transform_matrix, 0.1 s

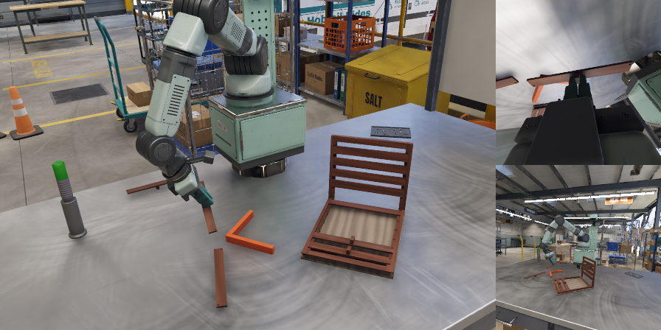R 251 -301 85, -10 51 -85, -94 22 24, 7. Camera 1164 -625 656, -80 40 -44, 47 88 -6
matrix: -0.316 -0.943 -0.099 0.251 -0.829 0.225 0.511 -0.301 -0.460 0.244 -0.854 0.085; gripper: 0.007

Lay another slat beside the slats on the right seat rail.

matrix: -0.186 -0.971 -0.147 0.291 -0.871 0.094 0.483 -0.270 -0.455 0.218 -0.863 0.085; gripper: 0.004
